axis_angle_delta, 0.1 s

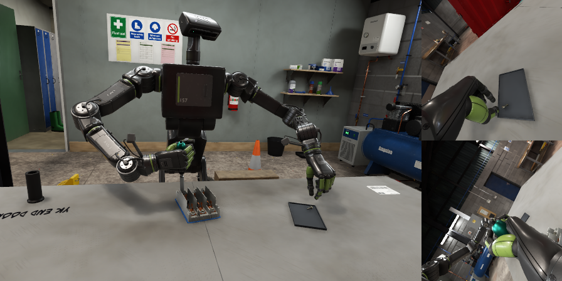R 418 -46 209, -64 72 27, 76 65 4, 0, tips 35 64 103, 20 38 67, 6 37 68, -9 33 63, -22 31 61. L 537 370 61, 1 0 -100, -99 -10 -1, 2, tips 15 -34 124, 16 -60 126, 6 -44 74, -10 -40 66, -21 -39 60. Base. Camera 1237 -176 441, -94 22 -25, 21 98 6

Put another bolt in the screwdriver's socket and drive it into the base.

right position: -0.3 0.0 -0.1; rotation: -0.39 -0.92 0.00 2.0; thumb: -0.1 0.1 0.0; index: 0.1 0.9 -1.0; middle: 0.0 0.8 -1.2; ring: -0.2 1.0 -1.0; little: 0.0 1.0 -1.3
left position: 0.0 0.0 0.0; gripper: 0.3; thumb: 0.0 0.0 0.0; index: 0.0 -0.1 0.0; middle: 0.0 0.0 0.0; ring: 0.0 0.0 0.1; little: 0.0 0.0 0.0
base: 0.0 0.0 0.0
